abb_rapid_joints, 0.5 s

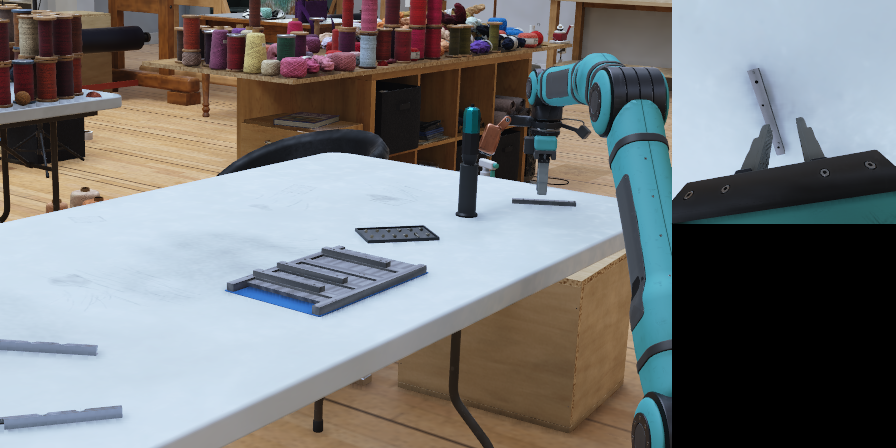R joints 53 38 61 0 81 -79, 639 -756 43, -1 2 -100, -44 90 2, 34. Base. Camera -322 1526 572, 54 -81 -25, -83 -56 2
MoveAbsJ [52.7,38.2,61.4,0.1,80.5,-78.9], vmax, fine, tool0;
g_MoveTo 34.0;
Set_base [0.0,0.0,0.0];

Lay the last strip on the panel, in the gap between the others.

MoveAbsJ [53.5,40.9,59.3,0.1,80.0,-80.6], vmax, fine, tool0;
